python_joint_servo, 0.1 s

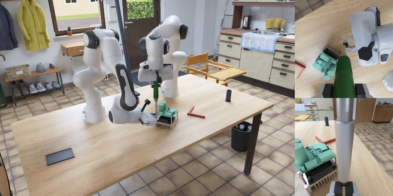R joints 20 19 -14 141 103 77 22, 513 -144 152, 17 96 -22, 98 -18 0, 4. L joints 26 24 26 86 -11 73 29, 517 -134 350, 0 0 -100, -42 -91 0, 30. Camera 1548 -870 845, -76 50 -41, 56 83 -3
right.servo_j([0.342, 0.335, -0.239, 2.454, 1.791, 1.345, 0.379])
right.gripper.move(0.004)
left.servo_j([0.456, 0.416, 0.455, 1.497, -0.187, 1.271, 0.498])
left.gripper.move(0.030)

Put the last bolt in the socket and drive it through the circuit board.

right.servo_j([0.342, 0.317, -0.240, 2.459, 1.785, 1.343, 0.390])
left.servo_j([0.455, 0.415, 0.455, 1.498, -0.187, 1.270, 0.498])
left.gripper.move(0.000)
